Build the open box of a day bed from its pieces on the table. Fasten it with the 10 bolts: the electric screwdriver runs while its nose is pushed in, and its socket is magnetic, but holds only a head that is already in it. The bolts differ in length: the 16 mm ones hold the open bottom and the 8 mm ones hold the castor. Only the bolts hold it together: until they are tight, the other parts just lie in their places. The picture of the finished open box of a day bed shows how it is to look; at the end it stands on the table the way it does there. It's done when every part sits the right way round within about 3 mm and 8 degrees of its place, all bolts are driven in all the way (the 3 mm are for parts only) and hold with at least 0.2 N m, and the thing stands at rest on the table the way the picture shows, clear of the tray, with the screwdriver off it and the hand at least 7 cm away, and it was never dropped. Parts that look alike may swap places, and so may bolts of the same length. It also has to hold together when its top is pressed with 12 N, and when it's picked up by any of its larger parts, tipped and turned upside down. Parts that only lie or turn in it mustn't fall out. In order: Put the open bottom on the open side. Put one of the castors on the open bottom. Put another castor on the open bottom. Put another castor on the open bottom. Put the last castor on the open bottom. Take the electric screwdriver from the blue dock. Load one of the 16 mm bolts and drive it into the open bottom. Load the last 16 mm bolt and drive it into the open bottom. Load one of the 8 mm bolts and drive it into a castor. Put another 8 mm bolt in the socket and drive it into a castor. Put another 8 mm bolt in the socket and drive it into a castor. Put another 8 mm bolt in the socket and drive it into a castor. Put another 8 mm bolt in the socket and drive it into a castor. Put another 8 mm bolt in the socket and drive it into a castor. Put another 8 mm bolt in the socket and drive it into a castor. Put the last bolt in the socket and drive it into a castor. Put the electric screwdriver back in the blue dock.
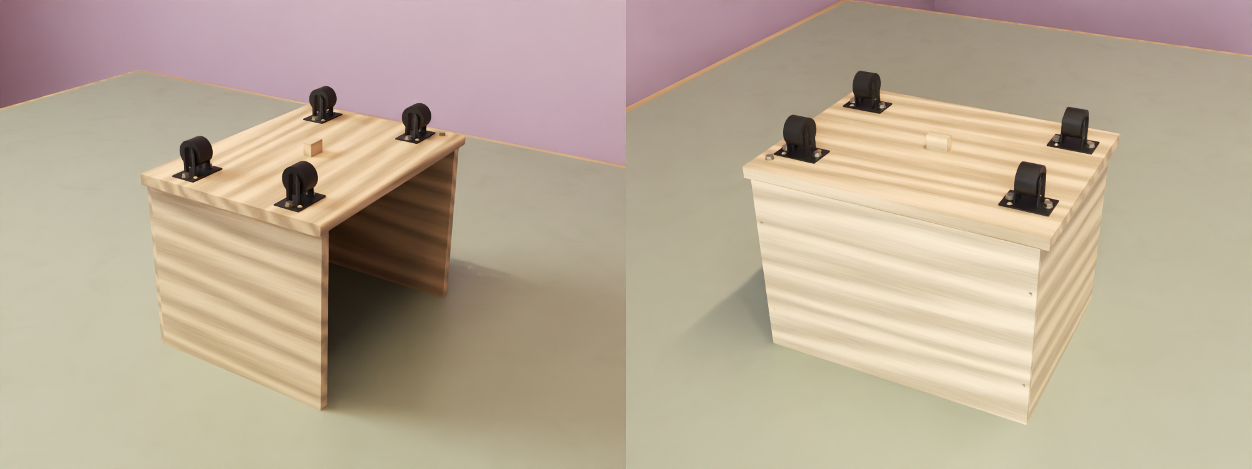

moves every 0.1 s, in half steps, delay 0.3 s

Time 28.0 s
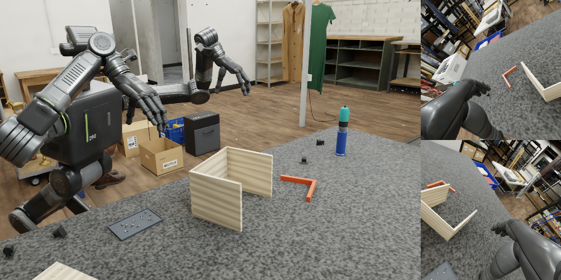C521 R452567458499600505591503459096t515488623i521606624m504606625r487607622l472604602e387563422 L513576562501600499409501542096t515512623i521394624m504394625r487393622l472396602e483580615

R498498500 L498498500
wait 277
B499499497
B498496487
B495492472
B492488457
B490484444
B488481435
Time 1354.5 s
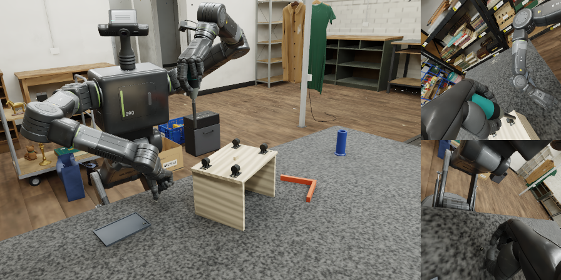C521 R451647495500600498509502600001t517535606i518559608m506543573r490540566l479539560e379566468 L490555490501600498558501581028t515480624i524437625m506437625r489457556l478458551e522527575

hold
hold
hold
hold
hold
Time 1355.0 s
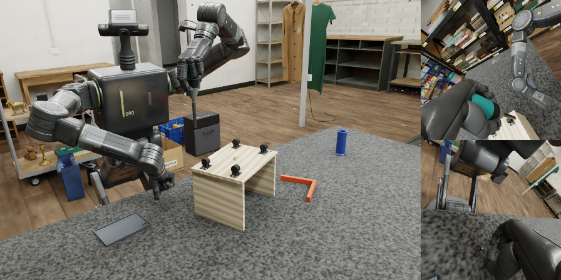C521 R451647495496600498509503600001t517535606i518559608m506543573r490540566l479539560e382565468 L490555490501600498558501581028t515480624i524437625m506437625r489457556l478458551e522527575

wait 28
R498498502501500506500
R498500502502500516500
R500504500502500526500
R502506500503500532500
R502506500504500538500
R500506502503500540500
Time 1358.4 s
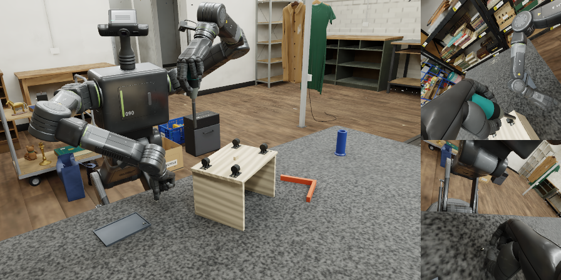C521 R451647495489599499509502600001t517535606i518559608m506543573r490540566l479539560e384565468 L490555490501600498558501581028t515480624i524437625m506437625r489457556l478458551e522527575

R498508502503498538500
R498508500501500531500
R496512501501500520500
R492514502500500510500
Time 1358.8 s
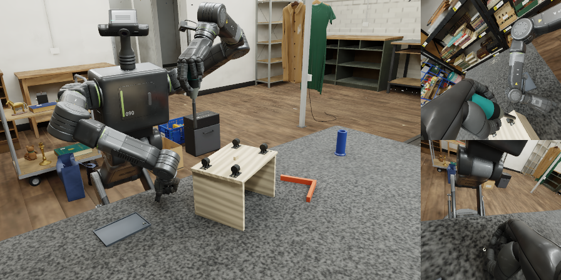C521 R450649495465594501508502600001t517535606i518559608m506543573r490540566l479539560e395567471 L490555490501600498558501581028t515480624i524437625m506437625r489457556l478458551e522527575

R490514502
R492512502
R494510501
hold
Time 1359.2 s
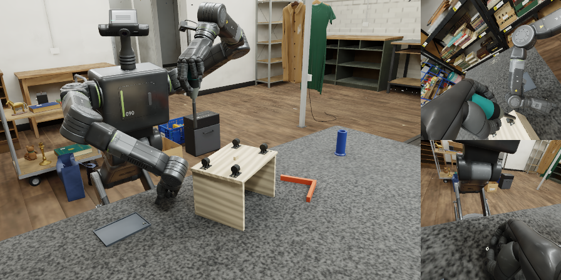C521 R449652495454589502508502600001t517535606i518559608m506543573r490540566l479539560e403571474 L490555490501600498558501581028t515480624i524437625m506437625r489457556l478458551e522527575

hold
Rt500499501
hold
hold
Rt500504500i500495500
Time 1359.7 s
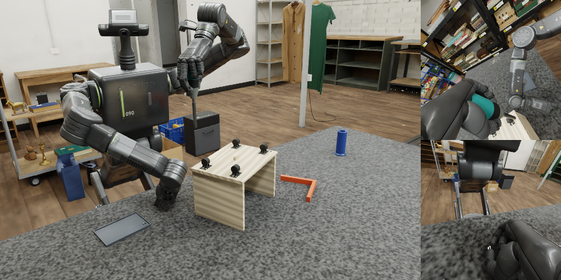C521 R448653495454589502508502600001t517535606i518559608m506543573r490540566l479539560e402572474 L490555490501600498558501581028t515480624i524437625m506437625r489457556l478458551e522527575

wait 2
Ri501495500
hold
Rt500503501
hold
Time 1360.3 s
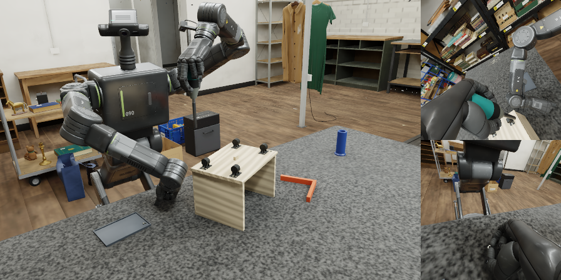C521 R448653495454589502508502600000t518539606i519555608m506543573r490540566l479539560e402572474 L490555490501600498558501581028t515480624i524437625m506437625r489457556l478458551e522527575

Rt500504500
Rt500501499i500497498
Rt500502498i500495497m500500498r500500497l500500498
R498498502m500500497l500500497
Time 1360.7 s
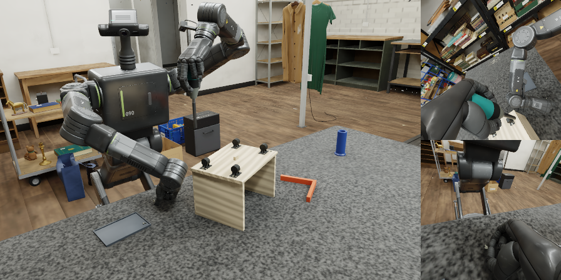C521 R448653495454589502508502600000t518540607i519552608m506543573r490540566l479539560e402572474 L490555490501600498558501581028t515480624i524437625m506437625r489457556l478458551e522527575

R498492500499500496500i501496498m500500497
R496488501498500490500m500500497r500500497l500500497
R496488501497500476500m500500497 Li497511496
R496490501496500466500m500500497r500500497l500501498
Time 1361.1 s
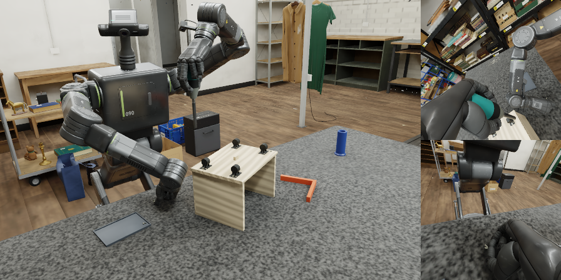C521 R448654495454589502508502600000t518540606i519551608m506543572r491540564l479539558e402572474 L490555490501600498558501581028t515480624i524437625m506437625r489457556l478458551e522527575

R496492501497500460500m500501498r499501498
R494494501497500460500m500501498l500501499
R494498501497500460500l500501499
R494498501497500460500r500501499
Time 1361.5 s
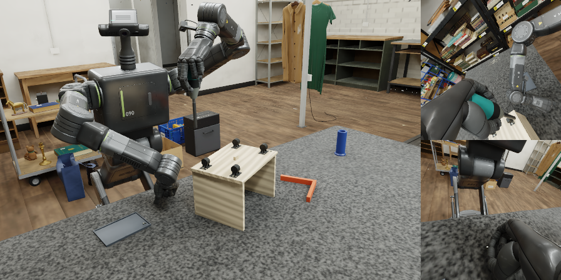C521 R448652495466594500508503600000t518540606i520551608m506543568r491540561l479539555e396569471 L490555490501600498558501581028t515480624i523437625m506437625r489457556l478458551e522527575

R494498501497500460500
R497496503497500460500
R497496503497500460500
R497498503497500460500e434510499
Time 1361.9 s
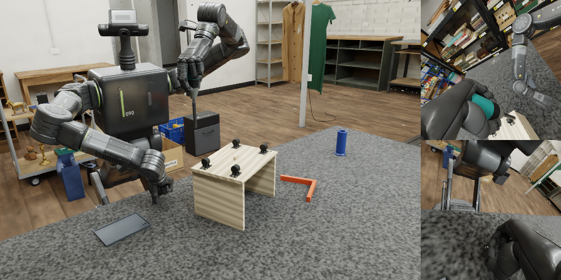C521 R448651495492600498509503600000t518540606i520551608m506544566r490541559l478541554e382568468 L490555490501600498558501581028t515480624i523437625m506437625r489457556l478458551e522527575

R495498503497500460500
R494500501497500460500
R497500503497500460500
R497502503497500460500
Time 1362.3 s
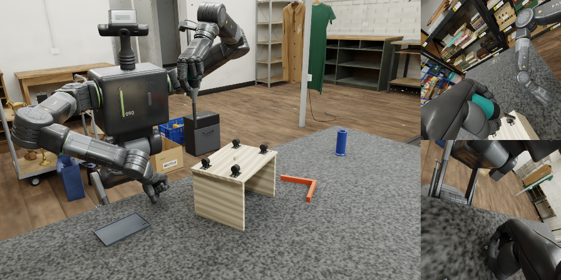C521 R449650495519598496509502600000t518540606i520550607m506544566r490542559l478541554e369570467 L490555490501600498558501581028t515480624i523437625m506437625r489457556l478458551e522527575

R497502503495500460500
R497504503496500462500
R496506501496500466500
R498504500498500474500
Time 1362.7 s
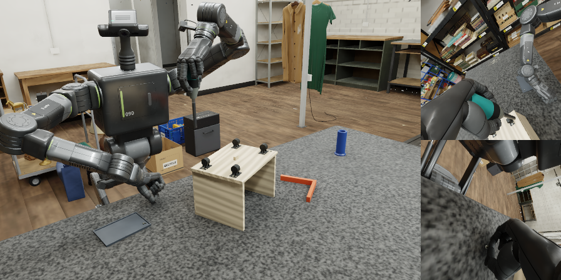C521 R449650495544590494510502600000t518540606i520550607m506544566r490542559l478541554e356574469 L490555490501600498558501581028t515480624i523437625m506437625r489457556l478458551e522527575

R498500500498500484500 Lt501475493
hold
hold
hold
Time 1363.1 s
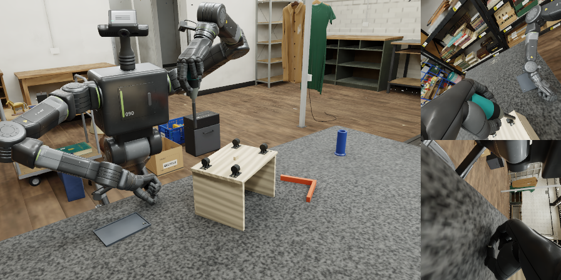C521 R449650495563577492510502599000t518540606i520550607m506544566r490542559l478541554e347581472 L490555490501600498558501581028t515480624i523437625m506437625r489457556l478458551e522527575

hold
hold
hold
Li499511497
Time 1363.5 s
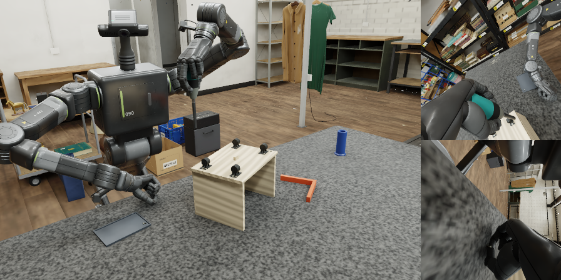C521 R449650495565576492510502599000t518540606i520550607m506544566r490542559l478541554e345582472 L490555490501600498558501581028t515480624i523437625m506437625r489457556l478458551e522527575

Lt500475493
hold
Ri500499499
Rt500500499i499502500m500500502r500500502l500500502
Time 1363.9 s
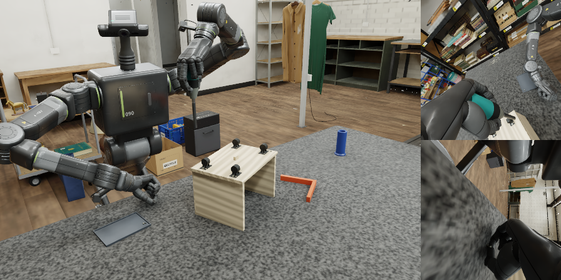C521 R449650495565576492510502599000t518540606i520550607m506544566r490542559l478541554e345582472 L490555490501600498558501581028t515480624i523437625m506437625r489457556l478458551e522527575

Rt500496500i499507500m500498504r500498504l501498503
Rt500495501i499509501m500498505r500499506l500499503
Rm500498504
Rm500500502r500500502l500500502
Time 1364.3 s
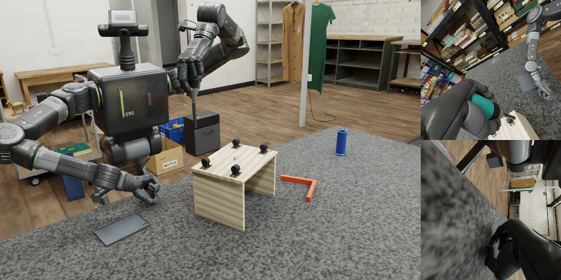C521 R449650495565576492510502599000t518540606i519550607m506544566r490542559l478541554e346582472 L490555490501600498558501581028t515480624i523437625m506437625r489457556l478458551e522527575

Rt500498500m500501502r500500502
Rr500500501l501500502
Rm500501502
hold
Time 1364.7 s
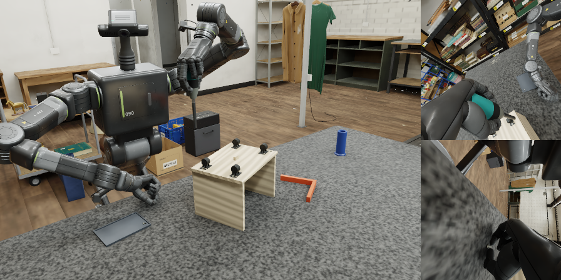C521 R449650495565576492510502599000t517536606i518559608m506542572r490540565l478539558e346582472 L490555490501600498558501581028t515480624i523437625m506437625r489457556l478458551e522527575

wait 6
R500498502500500502500
R500496502501500506500
R501492504501500512500
R503486503501500520500
R503482503503500530500
R504480501504500538500
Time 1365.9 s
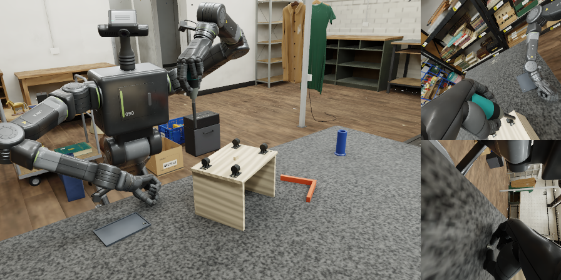C521 R449650495564577492510502599002t517534606i518560608m506543574r490540566l479539559e346582472 L490555490501600498558501581028t515480624i523437625m506437625r489457556l478458551e522527575

R504480501503500540500
R507482503503500540500
R507484503503500542500
R509488502503500542500
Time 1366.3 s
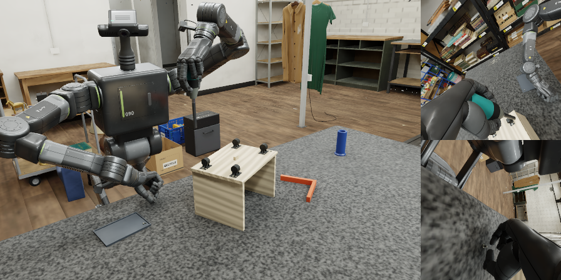C521 R449648495549587494510502599002t517534606i518560608m506543574r490540566l479539559e353576469 L490555490501600498558501581028t515480624i523437625m506437625r489457556l478458551e522527575

R511492502503500542500
R511496504503500540500
R511498504502500536500
R509498502500500529500
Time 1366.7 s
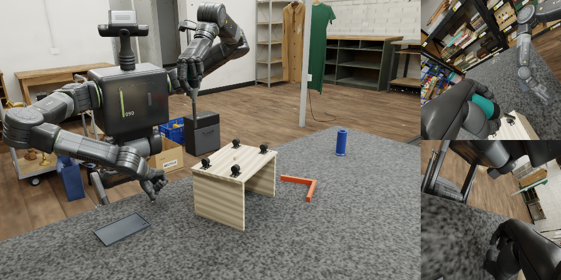C521 R449646495524597496509502600002t517534606i518560608m506543574r490540566l479539559e366569467 L490555490501600498558501581028t515480624i523437625m506437625r489457556l478458551e522527575

R506498501500500518500
R502498500500500510500
hold
hold
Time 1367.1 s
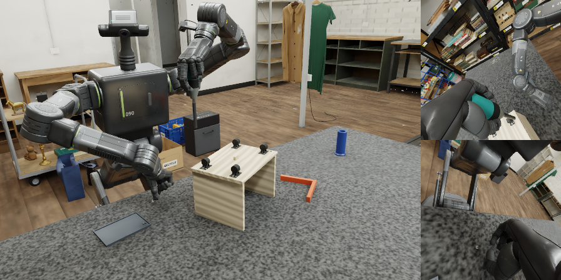C521 R451647495500600498509502600002t517534606i518560608m506543574r490540566l479539559e379566468 L490555490501600498558501581028t515480624i523437625m506437625r489457556l478458551e522527575

hold
hold
hold
Li499511496
hold
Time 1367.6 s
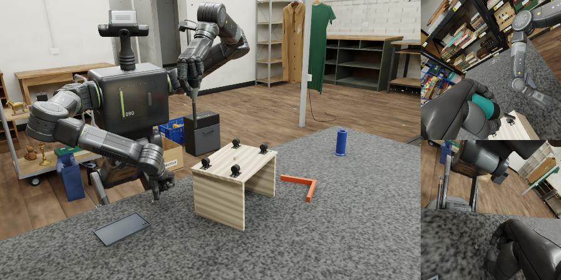C521 R451647495495600498509503600002t517534606i518560608m506543574r490540566l479539559e382566468 L490555490501600498558501581028t515480624i523437625m506437625r489457556l478458551e522527575

Li498511496
hold
hold
hold
hold
Lt501475493
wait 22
R494500501500500502500
R486504501501500506500
R478508501500500510500
R475508499501500512500
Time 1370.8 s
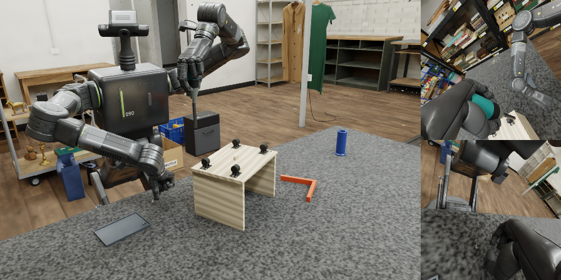C521 R451647495495600498509503600002t517534606i518560608m506543574r490540566l479539559e382566468 L490555490501600498558501581028t515480624i523437625m506437625r489457556l478458551e522527575

R480508501500500510500
R486510501
R493514504
R496514501500500502500
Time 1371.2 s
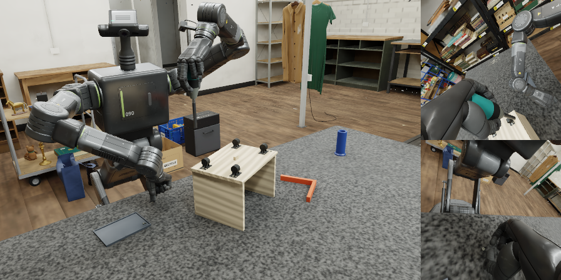C521 R447649495489599499508502600002t517534606i518560608m506543574r490540566l479539559e382566468 L490555490501600498558501581028t515480624i523437625m506437625r489457556l478458551e522527575

R498512500
R498510500
hold
hold
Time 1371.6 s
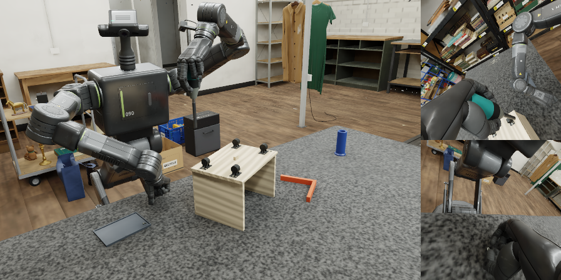C521 R445652495487599499509502600002t517534606i518560608m506543574r490540566l479539559e382567468 L490555490501600498558501581028t515480624i523437625m506437625r489457556l478458551e522527575

R500498502
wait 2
Rt500502500i500498500
Rt500505500i500495500
hold
Ri500495500
Rt500497500i500499500
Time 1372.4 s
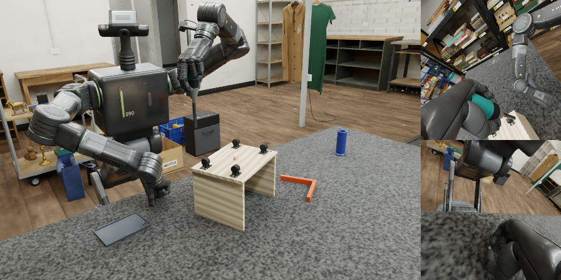C521 R445653495487599499509502600002t517535606i518559608m506543574r490540566l479539559e382568468 L490555490501600498558501581028t515480624i523437625m506437625r489457556l478458551e522527575

Rt501499499i501497498m500500499r500500499l500500499
Rt501500499m500500497r500500497l500500497
Rt500503499i500496499
Rm500500497r500500497
